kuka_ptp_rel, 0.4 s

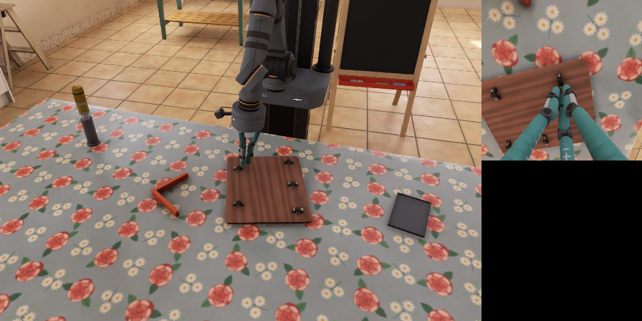R joints -12 16 18 131 -16 35 -143, 489 -2 46, 2 -7 -100, -68 -74 4, 10. Torso joints 642. Base. Camera 1398 278 766, -76 -24 -60, -30 95 -1

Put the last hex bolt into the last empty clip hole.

PTP_REL {A1 0.49, A2 0.24, A3 2.28, A4 1.18, A5 1.72, A6 -4.27, A7 0.14}
GRIP(7.6)
